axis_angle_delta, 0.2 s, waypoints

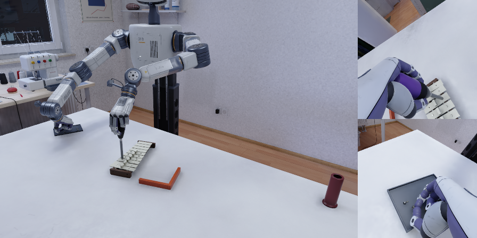R 540 -349 7, -1 -32 -95, -100 3 0, 0, tips 18 39 106, 19 51 108, 7 45 63, -10 43 56, -22 42 51. L 701 149 174, -1 0 -100, -100 -1 1, 27, tips 14 -23 124, 24 -65 125, 6 -65 125, -10 -44 56, -22 -42 51. Base. Camera 1510 713 617, -87 -33 -38, -36 93 1

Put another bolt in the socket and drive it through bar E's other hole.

right position: -3.3 3.0 5.0; rotation: 0.27 0.37 -0.89 0.7; thumb: 0.3 1.9 -1.2; index: 0.4 -1.7 -1.3; middle: 0.0 0.0 -0.1; ring: 0.0 0.0 0.0; little: 0.0 0.0 0.0
left position: -0.9 -0.4 1.5; rotation: 0.01 -0.01 -1.00 2.8; gripper: 1.2; thumb: 0.2 -3.5 -1.4; index: -0.2 1.6 -0.5; middle: 0.0 1.4 -0.6; ring: 0.0 0.0 0.0; little: 0.0 0.0 0.1
base: 0.0 0.0 0.0
